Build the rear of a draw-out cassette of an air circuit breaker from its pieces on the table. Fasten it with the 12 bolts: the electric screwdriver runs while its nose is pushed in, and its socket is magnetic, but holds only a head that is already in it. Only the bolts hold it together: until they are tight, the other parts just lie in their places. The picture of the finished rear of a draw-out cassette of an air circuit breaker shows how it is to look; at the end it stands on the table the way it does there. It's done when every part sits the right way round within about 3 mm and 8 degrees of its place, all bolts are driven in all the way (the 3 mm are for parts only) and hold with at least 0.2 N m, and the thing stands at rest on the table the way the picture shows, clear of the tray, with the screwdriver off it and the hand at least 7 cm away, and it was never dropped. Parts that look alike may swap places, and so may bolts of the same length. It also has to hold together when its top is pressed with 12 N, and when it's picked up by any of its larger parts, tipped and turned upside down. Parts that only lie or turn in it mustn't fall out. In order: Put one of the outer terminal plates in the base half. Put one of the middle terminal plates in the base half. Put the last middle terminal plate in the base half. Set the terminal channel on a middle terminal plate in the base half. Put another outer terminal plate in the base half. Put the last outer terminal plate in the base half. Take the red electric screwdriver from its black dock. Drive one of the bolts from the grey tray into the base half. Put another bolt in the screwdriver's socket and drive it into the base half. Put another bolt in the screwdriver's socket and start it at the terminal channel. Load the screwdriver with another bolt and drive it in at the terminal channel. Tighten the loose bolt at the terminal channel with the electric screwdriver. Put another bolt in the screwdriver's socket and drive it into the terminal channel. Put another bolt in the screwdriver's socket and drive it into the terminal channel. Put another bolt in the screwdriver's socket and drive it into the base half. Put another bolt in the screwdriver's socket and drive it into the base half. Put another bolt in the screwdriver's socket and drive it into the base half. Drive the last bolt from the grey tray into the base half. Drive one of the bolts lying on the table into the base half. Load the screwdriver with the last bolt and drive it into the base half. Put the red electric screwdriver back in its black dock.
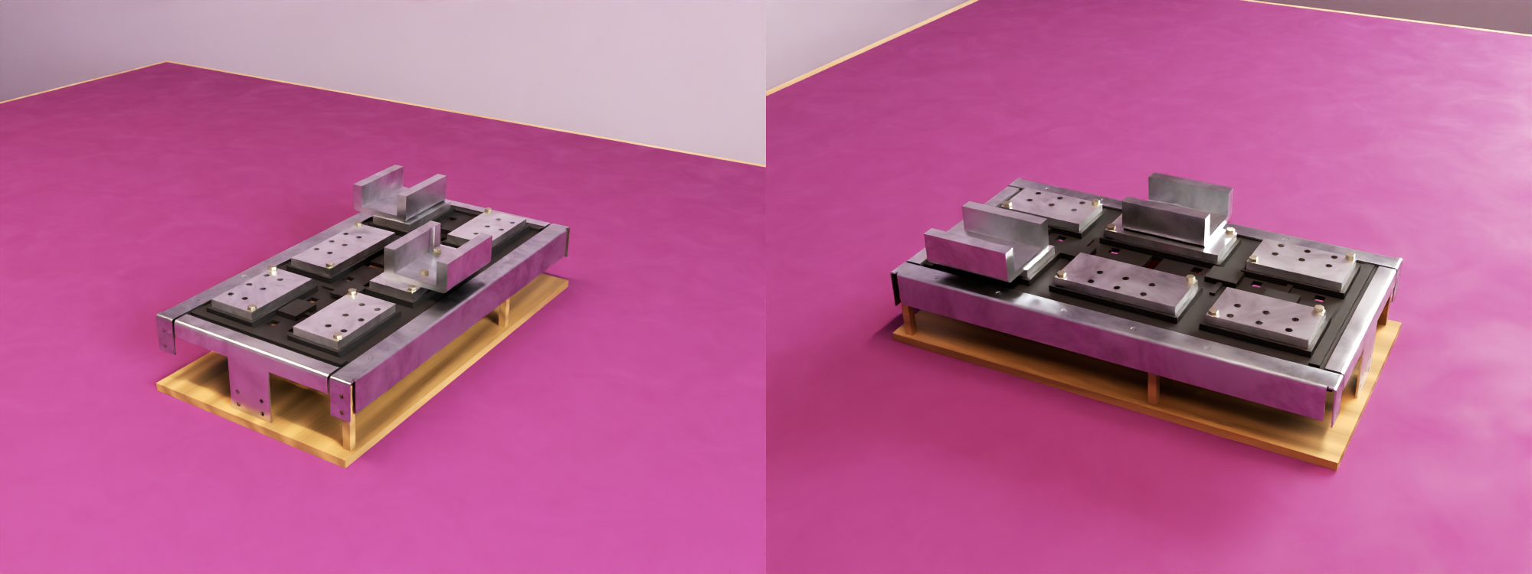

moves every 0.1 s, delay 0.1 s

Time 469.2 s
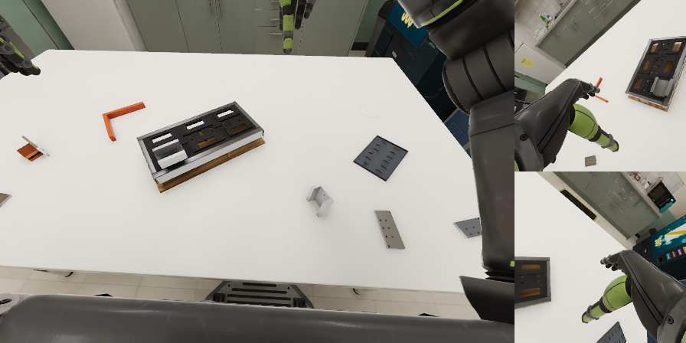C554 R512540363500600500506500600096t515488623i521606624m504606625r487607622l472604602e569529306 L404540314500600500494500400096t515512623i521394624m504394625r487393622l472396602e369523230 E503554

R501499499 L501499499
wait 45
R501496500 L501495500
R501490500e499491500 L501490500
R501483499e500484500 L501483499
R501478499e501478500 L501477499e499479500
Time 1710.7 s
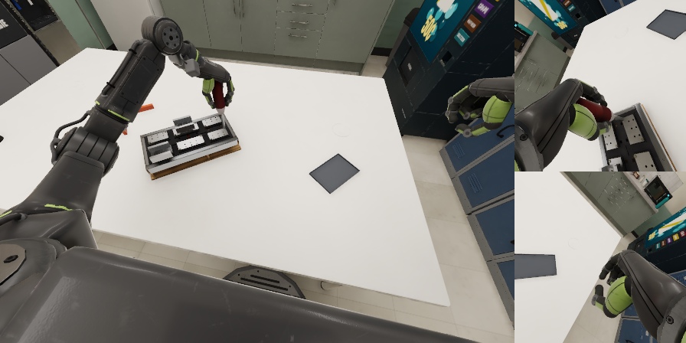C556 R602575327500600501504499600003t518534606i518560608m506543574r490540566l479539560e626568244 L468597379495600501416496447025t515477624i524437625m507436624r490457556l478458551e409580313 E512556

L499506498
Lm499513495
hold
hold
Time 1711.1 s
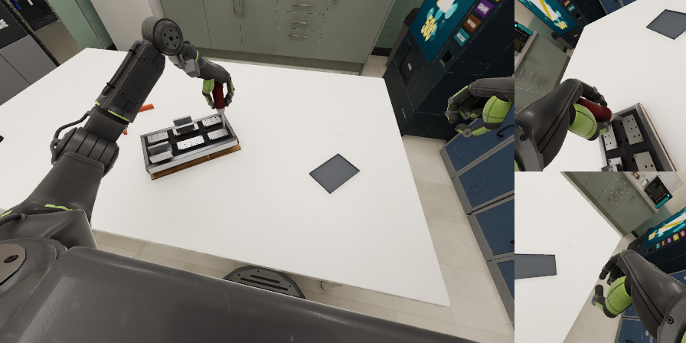C556 R602575327500600501504499600003t518534606i518560608m506543574r490540566l479539560e626568244 L468597378495600501416496447025t515477624i524437625m507436624r490457556l478458551e409580313 E512556

hold
L499506499
hold
hold
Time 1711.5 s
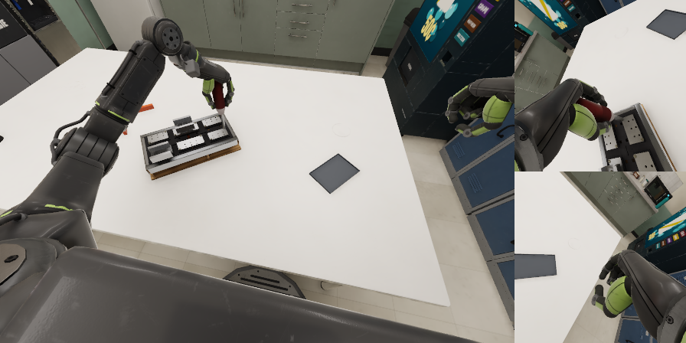C556 R602575327500600501504499600003t518534606i518560608m506543574r490540566l479539560e626568244 L468597378495600501416496447025t515477624i524437625m506436625r490457556l478458551e409580313 E512556

hold
L499506499
hold
hold
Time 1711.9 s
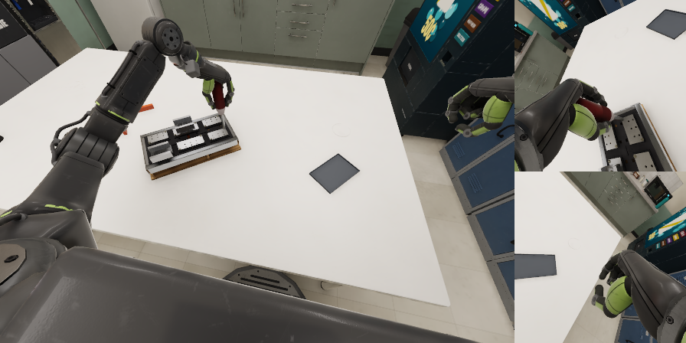C556 R602575327500600501504499600003t518534606i518560608m506543574r490540566l479539560e626568244 L468597379495600501416496447025t515477624i524437625m506436625r490457556l478458551e409580313 E512556

hold
L499506499
hold
hold
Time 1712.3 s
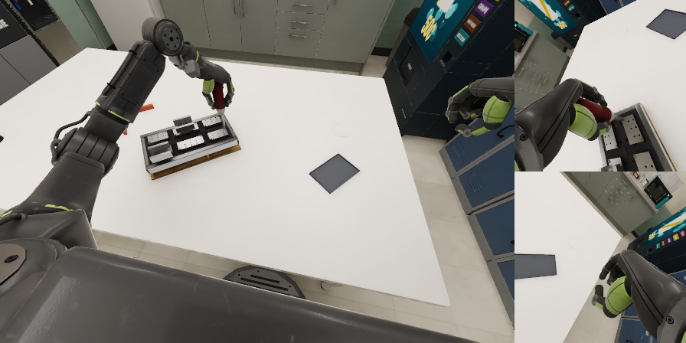C556 R602575327500600501504499600003t518534606i518560608m506543574r490540566l479539560e626568244 L468597379495600501416496447025t515477624i524437625m506436625r490457556l478458551e409580313 E512556

hold
hold
hold
Lt499472491i498515495m500511495
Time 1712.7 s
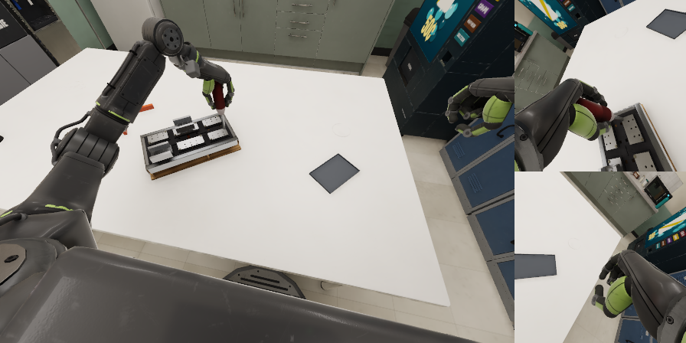C556 R602575327500600501504499600003t518534606i518560608m506543574r490540566l479539560e626568244 L468597379495600501416496446025t518477624i524437625m506437624r490457556l478458551e409580313 E512556

Lt496472491
L500506497
Lt498472491
Li497514495
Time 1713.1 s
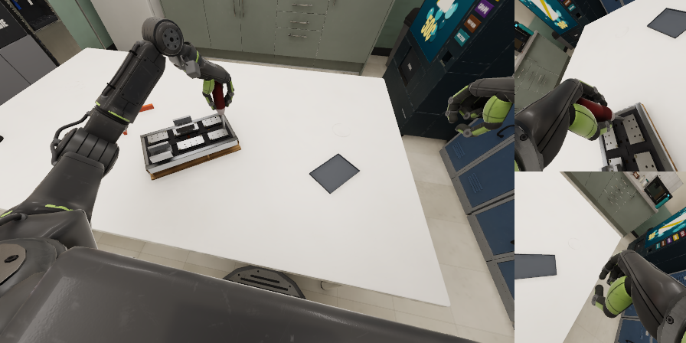C556 R602575326500600501504499600003t518534606i518560608m506543574r490540566l479539560e626568244 L468597379495600501416496446025t518477624i525437625m506437624r490457556l478458551e409580313 E512556

Lt498472491
hold
Lt497472491
L499507498
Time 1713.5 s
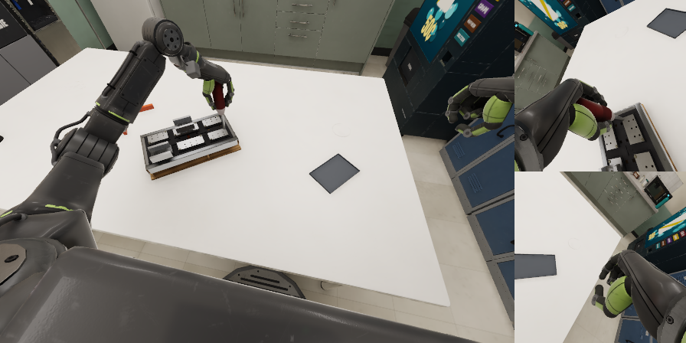C556 R602575326500600501504499600003t518534606i518560608m506543574r490540566l479539560e626568244 L468597379495600501416496446025t517477624i524437625m506437624r490457556l478458551e409580313 E512556

hold
hold
hold
Lt497472491
Le513518499
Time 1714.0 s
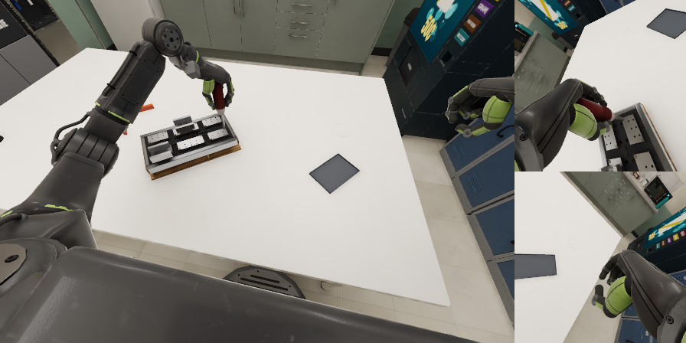C556 R602575327500600501504499600003t518534606i518560608m506543574r490540566l479539560e626568244 L468597379495600501416497447025t517477624i524437625m506437624r490457556l478458551e409580313 E512556

hold
hold
Lt497472492i498513496m500511496
L500504498t496475493i498512496m500509496
L500501498t496479494i499510497m500508497
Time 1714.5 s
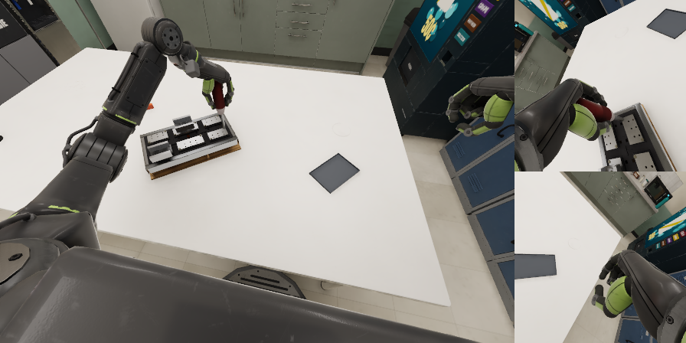C556 R602574327500600501504499600003t518534606i518560608m506543574r490540566l479539560e626568244 L468597379495600501416497446025t516477624i524437625m506437624r490457556l478458551e412583313 E512556

L500500499t498490498i499505499m500504499
Lt501500500i500499500m500500499
Lt500502500i500497500m500498500
Lt500504500i500495500m500495500
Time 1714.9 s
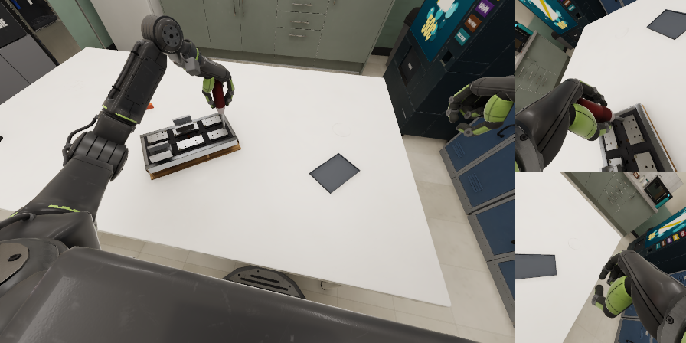C556 R602574326500600501504499600003t518534606i518560608m506543574r490540566l479539560e626568244 L469596378495600501416496447027t516478624i524436626m506436625r490457556l478458551e413583313 E512556

hold
hold
Lt500501500
hold
L498502499499500500500
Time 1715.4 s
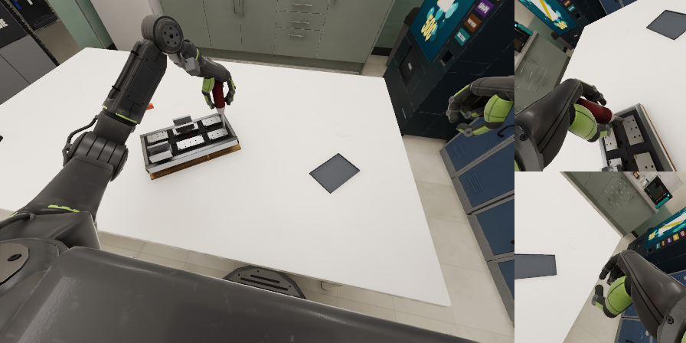C556 R602574326500600501504499600003t518534606i518560608m506543574r490540566l479539560e626568244 L469596378495600501416496447036t516482624i524432626m506431625r490457556l478458551e413583313 E512556

L498503499498500500500
L498503499498500501500
L499502500498500501500
Lt500501499
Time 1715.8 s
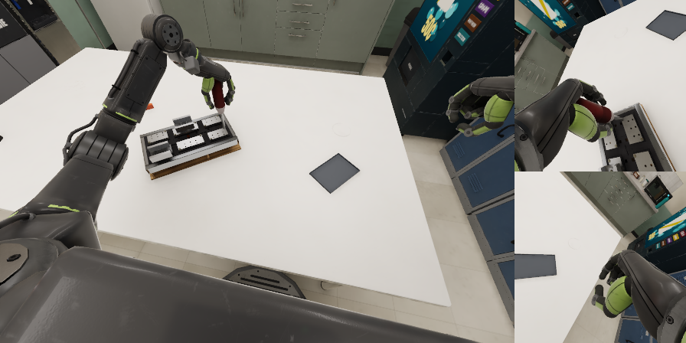C556 R602574326500600501504499600003t518534606i518560608m506543574r490540566l479539560e626568244 L468596378495600499416495447036t516483624i524432626m506431625r490457556l478458551e413582314 E512556

hold
Lt498500500i500503500m500501501r500501505l501502504
Lt499499501i500506500m500504501r500503510l501503509
Lt499499501m500504500
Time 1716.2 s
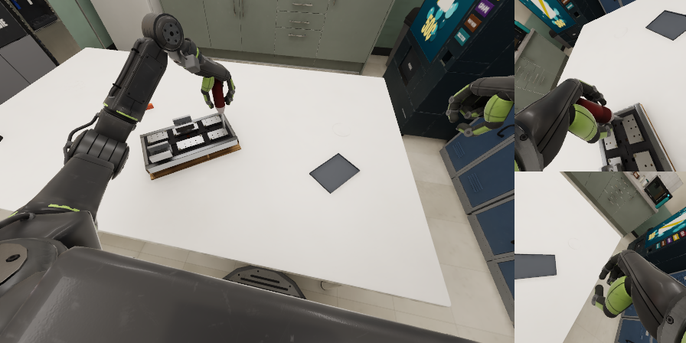C556 R602574326500600501504499600003t518534606i518560608m506543574r490540566l479539560e626568244 L468596379495600498416495447036t516483624i524433626m506432625r490458558l478459552e413582314 E512556

Li500506500m500506500
Lt500498500i499502499m500501499
Lt500491499i499505499m500504499r500499500
Lt501484497i498507497m500506497r500500497l500500497
Lt501482497i498510497m500509497l501500497
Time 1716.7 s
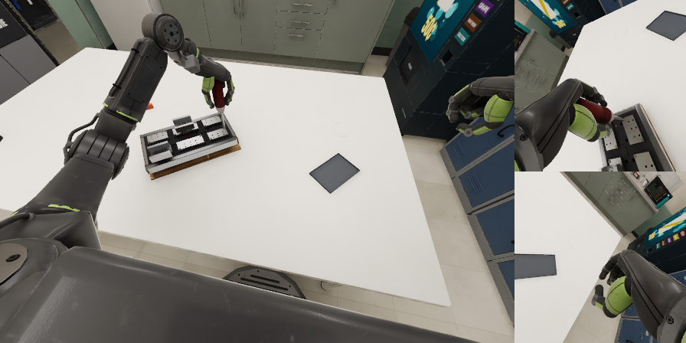C556 R602574326500600501504499600003t518534606i518560608m506543574r490540566l479539560e626568244 L468596379495600498416495447031t515481624i524436626m506435625r490460566l479461560e413582314 E512556

Lt501486497m500509496r500500497
Lt501485497i499511497m500510497r500500497l501499497
hold
Lr500500497
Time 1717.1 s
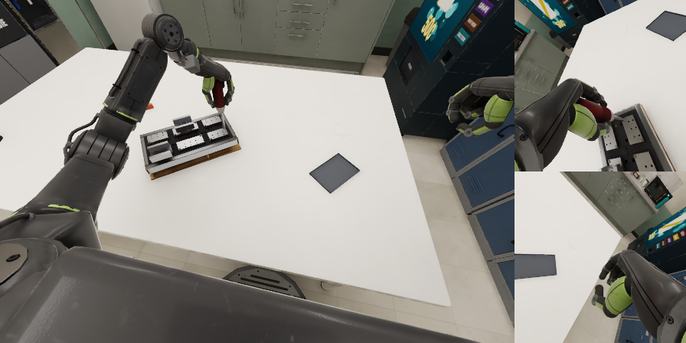C556 R602574326500600501504499600003t518534606i518560608m506543574r490540566l479539560e626568244 L468596379495600498416495447026t516478624i524437625m506436625r490460562l479461556e413582314 E512556

Lr500500497l500500498
Lt500484497l500500498
Lr500499497l500500498
Ll500499498
Lr500499498
Lr500499498
Ll500499499
Lr500499498
hold
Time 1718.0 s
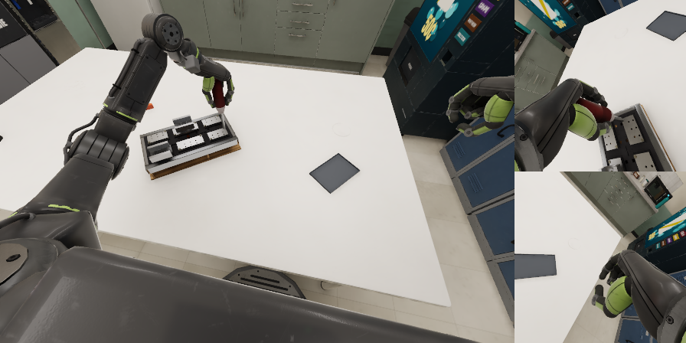C556 R602574326500600501504499600003t518534606i518560608m506543574r490540566l479539560e626568244 L468596379495600499416495447026t515478624i525437626m506436626r490458557l478458551e413582314 E512556

Lr500499499
Lr500499499
hold
Lt501484497r500499499
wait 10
Lm499510496
hold
hold
hold
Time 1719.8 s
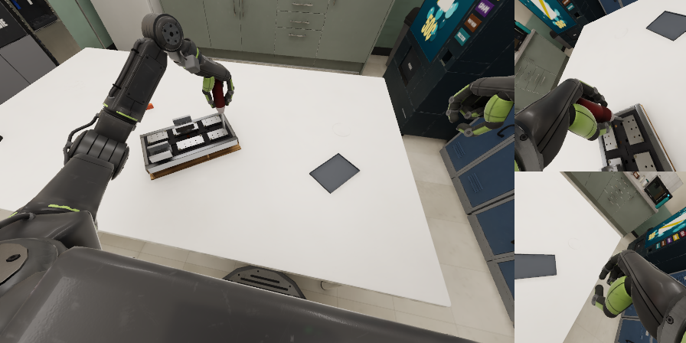C556 R602574326500600501504499600003t518534606i518560608m506543574r490540566l479539560e626568244 L468596379495600498416495447026t515478624i525438626m506436625r490457557l478458551e413582314 E512556

Lm500509496
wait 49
Li498511497
hold
Lm500509497
Lt500484496
hold
hold
L498502498
L499500498
L499497498
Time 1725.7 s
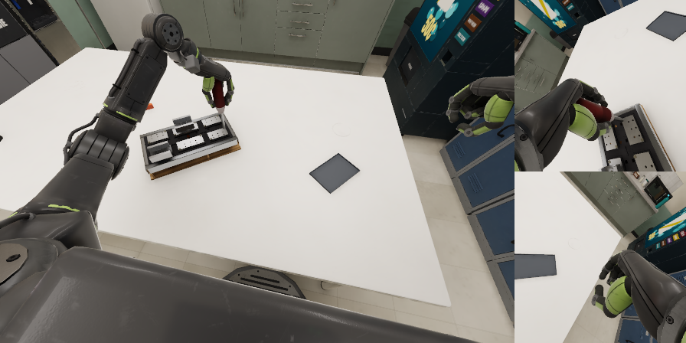C556 R602574326500600501504499600003t518534606i518560608m506543574r490540566l479539560e626568244 L468596379495600499416495447026t515478624i525438626m506436626r490457557l478458551e413582314 E512556

L499492499500500500500
L498484498
L494476497500499500500m500509496
L488474496500497500500t501484496
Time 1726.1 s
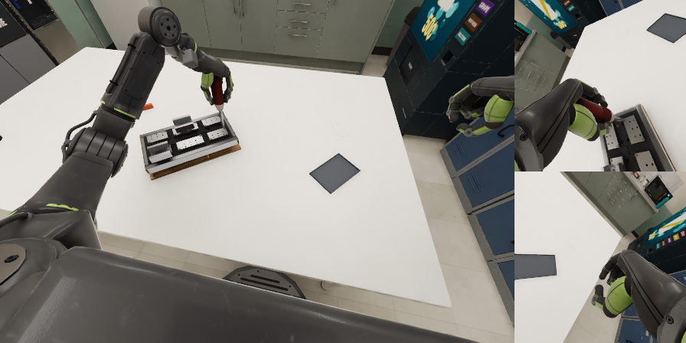C556 R602574326500600501504499600003t518534606i518560608m506543574r490540566l479539560e626567243 L468592378495600499416495447026t515478624i525438626m506437626r490457557l478458551e413581314 E512556

L475477495500493500500
L462482494500489500500
L453486494500485500500
L449489492500484500500
